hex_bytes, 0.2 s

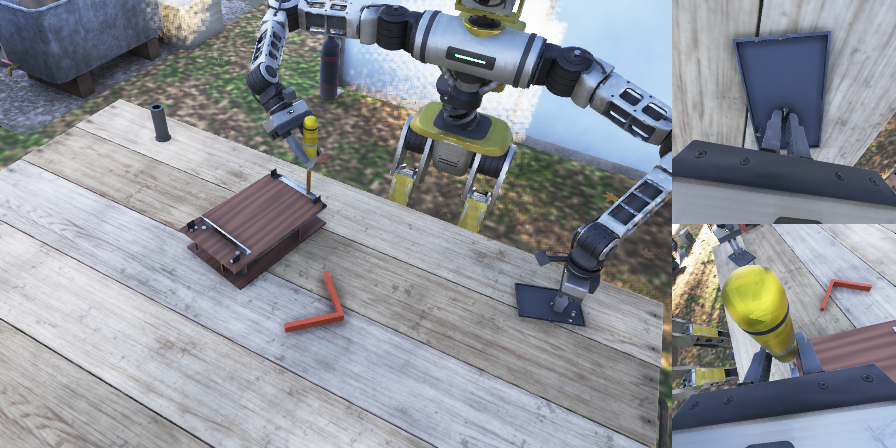R -21 716 967, 58 64 -51, -66 0 -75, 33. L 570 906 693, 0 100 0, 44 0 90, 9. Base. Camera 921, 4 70 71, 100 -6 0

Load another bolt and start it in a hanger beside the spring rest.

800800800800800800C8E800800800800800800E9C800800800
